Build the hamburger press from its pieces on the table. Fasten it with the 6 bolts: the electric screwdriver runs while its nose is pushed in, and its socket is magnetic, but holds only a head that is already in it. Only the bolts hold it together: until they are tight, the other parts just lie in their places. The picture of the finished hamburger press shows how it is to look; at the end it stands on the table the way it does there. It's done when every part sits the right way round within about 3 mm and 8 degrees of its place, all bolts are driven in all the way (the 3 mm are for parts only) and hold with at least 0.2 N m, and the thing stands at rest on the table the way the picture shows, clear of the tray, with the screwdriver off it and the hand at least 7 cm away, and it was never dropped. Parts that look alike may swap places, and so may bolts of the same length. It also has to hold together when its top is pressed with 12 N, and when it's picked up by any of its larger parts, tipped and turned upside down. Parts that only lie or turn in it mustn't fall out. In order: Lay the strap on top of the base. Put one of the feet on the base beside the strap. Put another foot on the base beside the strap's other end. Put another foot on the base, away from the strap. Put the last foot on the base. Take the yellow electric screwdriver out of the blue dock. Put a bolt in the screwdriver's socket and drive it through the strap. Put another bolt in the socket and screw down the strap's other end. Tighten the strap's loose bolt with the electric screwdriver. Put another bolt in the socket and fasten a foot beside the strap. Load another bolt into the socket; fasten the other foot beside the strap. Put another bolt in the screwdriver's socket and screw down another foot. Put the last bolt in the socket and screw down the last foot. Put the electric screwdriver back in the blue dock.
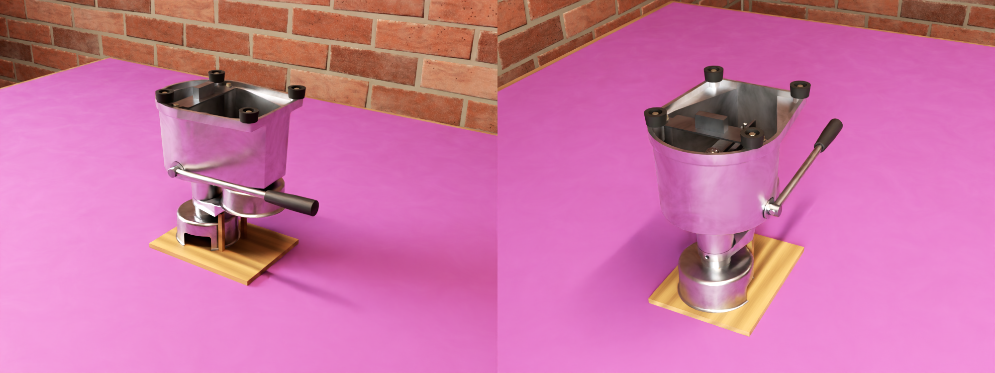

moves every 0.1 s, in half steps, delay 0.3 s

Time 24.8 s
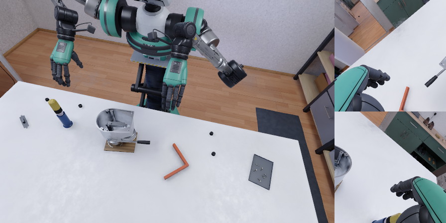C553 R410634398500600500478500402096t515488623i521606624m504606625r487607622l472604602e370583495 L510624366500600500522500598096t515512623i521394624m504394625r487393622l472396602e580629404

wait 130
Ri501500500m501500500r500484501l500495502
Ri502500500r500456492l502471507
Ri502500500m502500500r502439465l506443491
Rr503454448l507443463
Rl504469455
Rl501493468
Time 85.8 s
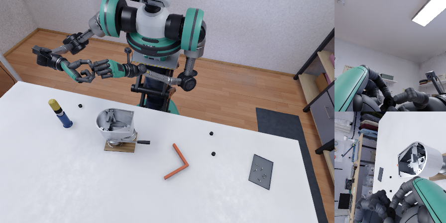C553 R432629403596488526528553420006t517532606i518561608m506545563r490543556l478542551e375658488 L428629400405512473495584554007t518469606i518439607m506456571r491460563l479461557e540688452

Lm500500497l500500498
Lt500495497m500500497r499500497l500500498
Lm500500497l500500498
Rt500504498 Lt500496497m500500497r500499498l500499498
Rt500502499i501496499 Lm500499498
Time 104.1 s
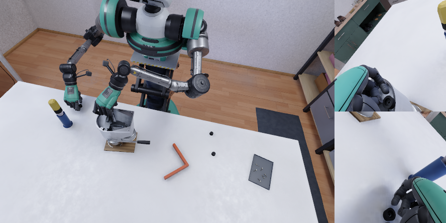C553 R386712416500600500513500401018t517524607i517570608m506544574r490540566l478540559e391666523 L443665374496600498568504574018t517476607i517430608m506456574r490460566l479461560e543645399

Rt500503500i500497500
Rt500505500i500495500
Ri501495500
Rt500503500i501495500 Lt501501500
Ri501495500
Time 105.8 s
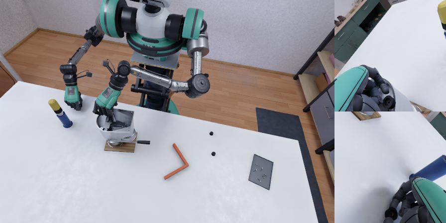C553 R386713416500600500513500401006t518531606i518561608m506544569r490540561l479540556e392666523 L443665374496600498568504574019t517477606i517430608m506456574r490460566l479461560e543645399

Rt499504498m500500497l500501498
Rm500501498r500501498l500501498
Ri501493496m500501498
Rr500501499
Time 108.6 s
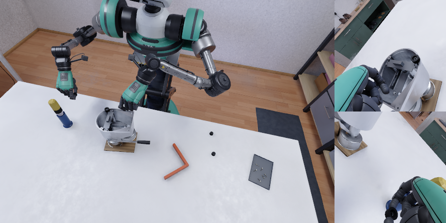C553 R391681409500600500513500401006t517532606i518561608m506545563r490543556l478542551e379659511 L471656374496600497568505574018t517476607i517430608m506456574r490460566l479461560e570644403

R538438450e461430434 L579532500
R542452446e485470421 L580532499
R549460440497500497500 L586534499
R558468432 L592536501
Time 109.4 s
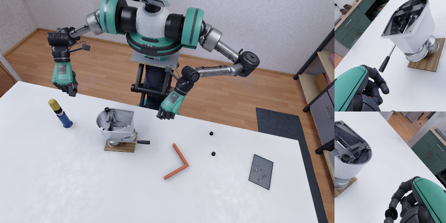C553 R409652388501600499512499401006t517532606i519561608m506545563r490543556l478542551e369645478 L512671375498600498568503574018t517476607i517430608m506456574r490460566l479461560e606633431

R569506422 L596542496
R568508423496500499500 L593544497e504444540
R566512425 L598542501
R560516433 L601540505501500498500
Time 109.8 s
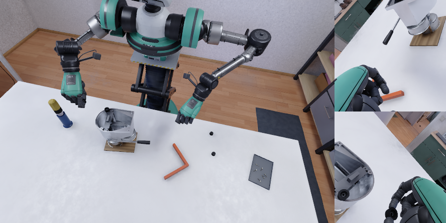C553 R423651371501600498512498401006t517532606i519561608m506545563r490543556l478542551e379648456 L533679375499600499568501574018t517476607i517430608m506456574r490460566l479461560e614613446

R549520444496500500500 L600538507
R531526463 L596542507
R514526482496500499500 L595544504
R502522494 L584548500
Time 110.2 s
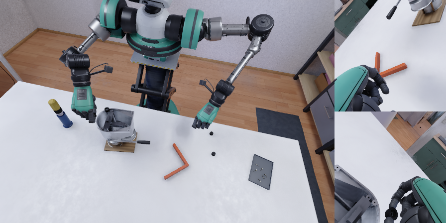C553 R437653356501600498513497401006t517532606i519561608m506545563r490543556l478542551e391648441 L554688374499600499567501574018t517476607i517430608m506456574r490460566l479461560e614602454

L565550499
L540546501501502498500
L521536502
Rt501503498 L506522502501500498500
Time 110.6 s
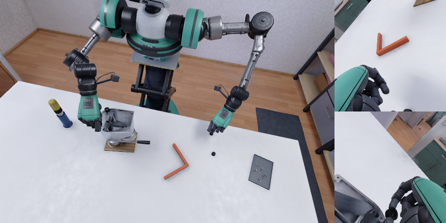C553 R441658351501600496513496401006t517532606i519561608m506545563r490543556l478542551e395650439 L574697375499600499567501574018t517476607i517430608m506456574r490460566l479461560e615603457

hold
R500500500 L499502502
hold
hold
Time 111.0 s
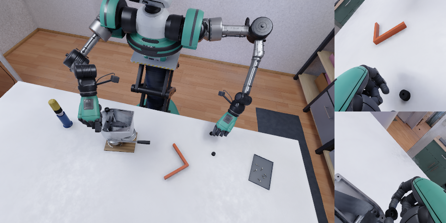C553 R441659351501600496513495401006t518532606i519561608m506545563r490543556l478542551e394650439 L579705375500600500568500574018t517476607i517430608m506456574r490460566l479461560e615607456

hold
hold
hold
hold
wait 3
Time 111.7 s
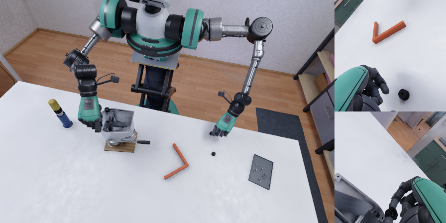C553 R441659351501600496513495401006t518532606i519561608m506545563r490543556l478542551e395650439 L579705375501600500568500574018t517476607i517430608m506456574r490460566l479461560e615607456

Rt499503499
hold
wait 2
R500500500
R500504500t500504498
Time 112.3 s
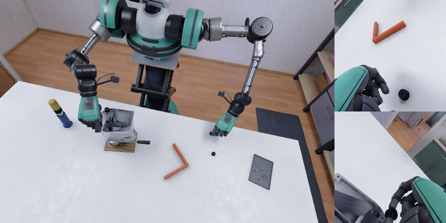C553 R441659351501600496513495401006t518531607i519561608m506545563r490543556l478542551e395650439 L579705375501600500568500574018t517476607i517430608m506456574r490460566l479461560e615607456

R500506500
R500508500
R499510502
R499512502
R497512501
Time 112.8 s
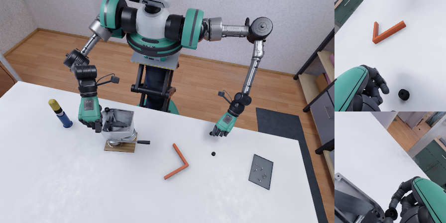C553 R441660350501600496513495401006t518531607i519561608m506545563r490543556l478542551e395651439 L579705375501600500568500574018t517476607i517430608m506456574r490460566l479461560e615607456

R498512499
R500510500
R501508503
R499508502
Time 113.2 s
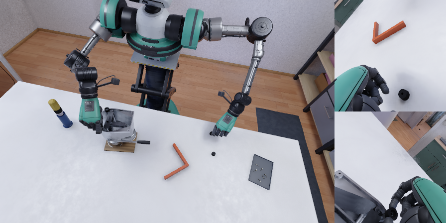C553 R441662351501600496513495401006t518531607i519561608m506545563r490543556l478542551e394652440 L579705375501600500568500574018t517476607i517430608m506456574r490460566l479461560e615607456

R500508500
hold
R500502500
hold
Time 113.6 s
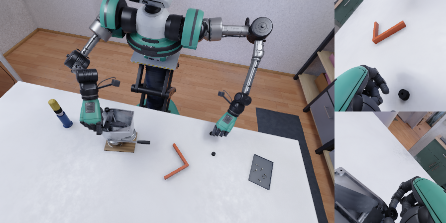C553 R441664351501600496513495401006t518531607i519561608m506545563r490543556l478542551e394653441 L579705375501600500568500574018t517476607i517430608m506456574r490460566l479461560e615607456

hold
hold
hold
hold
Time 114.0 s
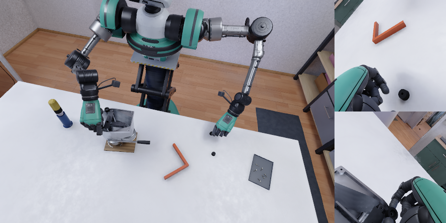C553 R441665351501600495513495401006t518532607i519561608m506545563r490543556l478542551e394653441 L579705375501600500568500574018t517476607i517430608m506456574r490460566l479461560e615607456

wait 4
Rt500502499i500496498
Rt500501500i500499500
Rt500499500i500501500
Rt500498500i500501500
Rt500497500i500501499
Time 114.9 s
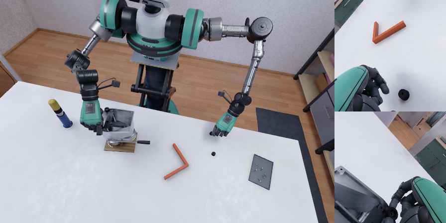C553 R441665351501600496513495401006t518532607i519561608m506545563r490543556l478542551e394653441 L579705375501600500568500574018t517476607i517430608m506456574r490460566l479461560e615607456

Rt500497501i500502500
Rt499493501i499508500m500499503r500499502l500499502
Rt499495500i499507500m500499506r500499504l501498503
Rt500498499m500500507r500497505l501498505
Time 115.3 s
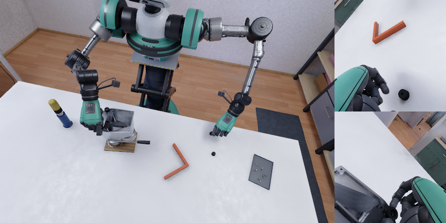C553 R441665351501600496513495401009t518529607i518563608m506545563r490543556l478542551e394653441 L579705375501600500568500574018t517476607i517430608m506456574r490460566l479461560e615607456

Rt500500499m500500506r500499506l500499504
Rm500500505
Rm500500504r500501503l500500502
Rr500500502
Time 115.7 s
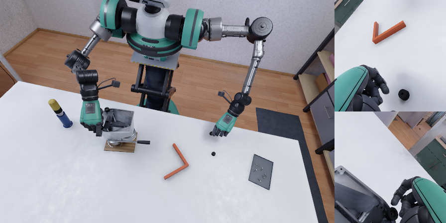C553 R441665351501600496513495401018t517524607i518570608m506544568r490541560l479540554e394653441 L579705375501600500568500574018t517476607i517430608m506456574r490460566l479461560e615607456

Rm500500501r500500502l500500502
hold
Rl500499502
hold
hold
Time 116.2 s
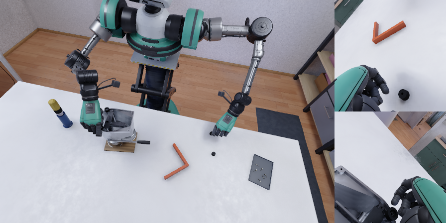C553 R441665351501600496513495401018t517524606i518570608m506544574r490541566l478540559e394653441 L579705375501600500568500574018t517476607i517430608m506456574r490460566l479461560e615607456

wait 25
L496502499
L492504499
L485510501
L476514501
L476520501
L483522500
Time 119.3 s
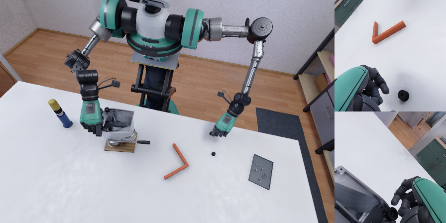C553 R441665351501600496513495401018t517524606i518570608m506544574r490541566l478539560e394653441 L579706375500600500568500574018t517476607i517430608m506456574r490460566l479461560e615607455

L492522499
L497518501
L499512502
L500504500
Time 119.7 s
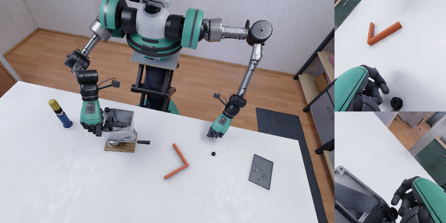C553 R441665351501600496513495401018t517524606i518570608m506544574r490541566l478539560e394653441 L574710375500600500568500574018t517476607i517430608m506456574r490460566l479461560e615609453

hold
hold
Lt500495499i500505500
hold
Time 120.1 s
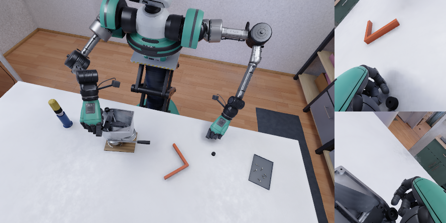C553 R441665351501600496513495401018t517524606i518570608m506544574r490541566l478539560e394653441 L574713375500600500568500574018t517476607i517430608m506456574r490460566l479461560e615611451

Li500505500
Li500505500
Lt500499500i500505500
Lt501498500i501505500
Lt501497500i501505500
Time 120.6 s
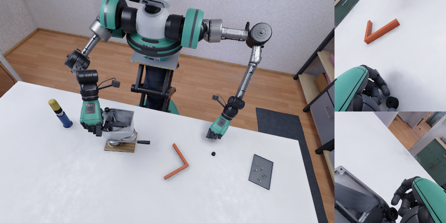C553 R441665351501600496513495401018t517524606i518570608m506544574r490541566l478539560e394653441 L574713375500600500568500574012t517472606i517434608m507456574r490460566l479461560e615611451

Lt500498500i500501500
Lt500499499i500502498r500500499l500500499
Lt500496498i501504497m500500497r500500497l500500497
Lt500495498i501506497
